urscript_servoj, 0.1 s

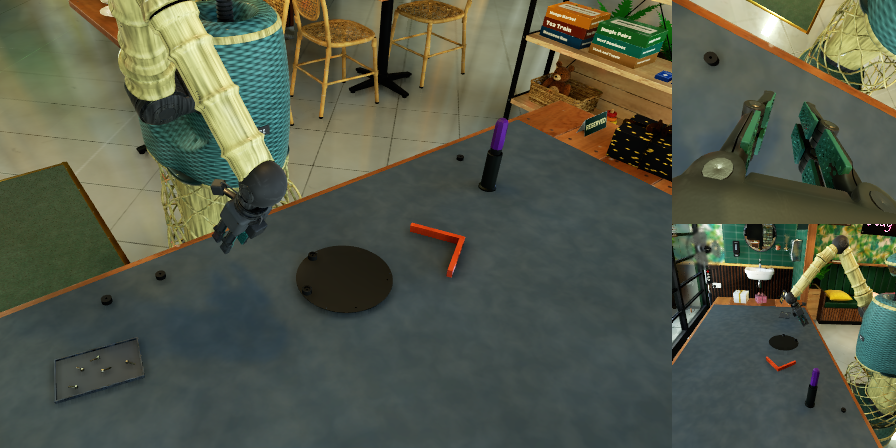R joints 150 11 5 115 -17 -70 3, 544 -267 86, -53 -9 -84, -18 98 1, 33. Torso joints 430. Camera 1401 -633 830, -63 48 -61, 58 81 3
servoj([2.6195, 0.1908, 0.0884, 2.0056, -0.2942, -1.2157, 0.0495])
rq_move(180)
set_torso([0.430])

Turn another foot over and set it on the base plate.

servoj([2.5348, 0.1791, 0.0398, 1.9485, -0.3613, -1.4080, -0.0394])
